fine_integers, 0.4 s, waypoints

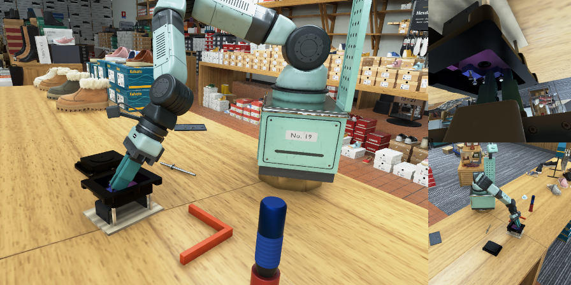R 386 330 88, 43 35 -84, -62 78 0, 11. Camera 81 870 389, 17 -93 -32, -98 -19 4
38562,32972,8773,-8516,24367,2604,1118

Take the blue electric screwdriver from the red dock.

37612,33045,11593,-9091,24101,2665,1618
